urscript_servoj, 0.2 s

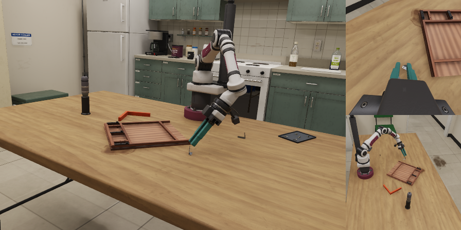R joints -40 60 72 -62 65 98, 483 223 54, 40 -43 -81, -73 -68 -1, 18. Camera 1334 661 406, -82 -51 -26, -54 84 5
servoj([-0.7006, 1.0470, 1.2494, -1.0850, 1.1405, 1.7134])
rq_move(197)

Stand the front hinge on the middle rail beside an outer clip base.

servoj([-0.6394, 0.9699, 1.3399, -0.9433, 0.9544, 1.4138])
rq_move(188)
